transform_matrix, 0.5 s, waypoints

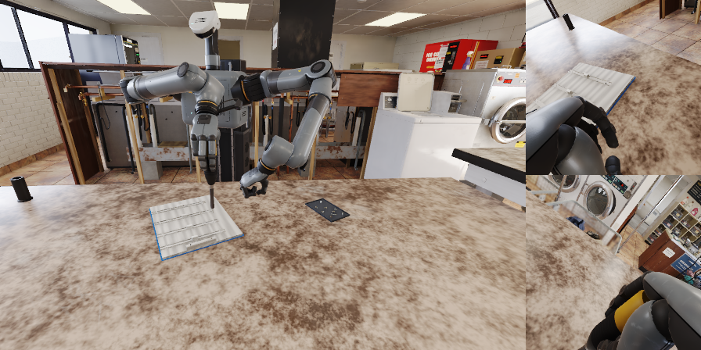R 572 229 1014, 5 2 -100, 96 26 5, 26, tips 17 27 123, 26 70 124, 6 70 124, -14 42 56. L 386 305 837, -30 10 -95, -19 97 16, 1, tips 17 -34 107, 25 -59 109, 6 -44 75, -13 -40 67. Base. Camera 1150 526 1245, -90 -23 -38, -26 97 2
right matrix: -0.263 0.964 0.050 0.572 0.965 0.262 0.017 0.229 0.003 0.053 -0.999 1.014; gripper: 0.026; thumb: 0.017 0.027 0.123; index: 0.026 0.070 0.124; middle: 0.006 0.070 0.124; ring: -0.014 0.042 0.056
left matrix: -0.934 -0.194 -0.300 0.386 -0.233 0.967 0.099 0.305 0.271 0.162 -0.949 0.837; gripper: 0.001; thumb: 0.017 -0.034 0.107; index: 0.025 -0.059 0.109; middle: 0.006 -0.044 0.075; ring: -0.013 -0.040 0.067
base: 0.000 0.000 0.000

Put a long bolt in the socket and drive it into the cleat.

right matrix: -0.416 0.909 0.039 0.583 0.909 0.415 0.029 0.232 0.010 0.047 -0.999 0.997; gripper: 0.011; thumb: 0.021 0.061 0.109; index: 0.026 0.054 0.120; middle: 0.005 0.052 0.117; ring: -0.013 0.042 0.056
left matrix: -0.978 0.163 0.132 0.335 0.202 0.899 0.387 0.354 -0.055 0.405 -0.912 0.831; gripper: 0.002; thumb: 0.017 -0.034 0.108; index: 0.025 -0.060 0.109; ring: -0.013 -0.040 0.066
